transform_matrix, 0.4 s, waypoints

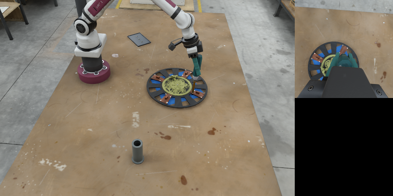R 530 -113 914, 35 -1 -94, -4 -100 0, 28. Camera 385 -996 1563, -7 72 -69, 100 10 0
matrix: 0.937 -0.036 0.348 0.530 -0.033 -0.999 -0.014 -0.113 0.348 0.002 -0.937 0.914; gripper: 0.028

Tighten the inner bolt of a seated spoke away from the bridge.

matrix: 0.938 -0.036 0.344 0.530 -0.033 -0.999 -0.015 -0.114 0.344 0.003 -0.939 0.910; gripper: 0.000
